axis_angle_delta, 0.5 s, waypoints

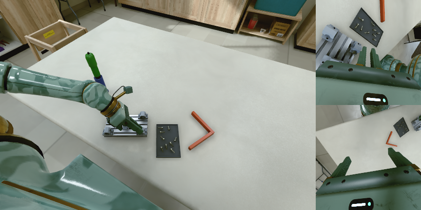R 369 -182 467, 1 0 -100, 0 100 0, 110. L 345 243 84, 15 -65 -74, -62 -65 44, 13. Base. Camera 132 38 603, 53 31 -79, 50 -87 0

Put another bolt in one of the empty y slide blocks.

right position: 0.0 0.0 0.0; rotation: -0.42 0.91 -0.03 0.2
left position: 1.0 -4.6 0.5; rotation: -0.02 0.81 0.59 34.8
base: 0.0 0.0 0.0
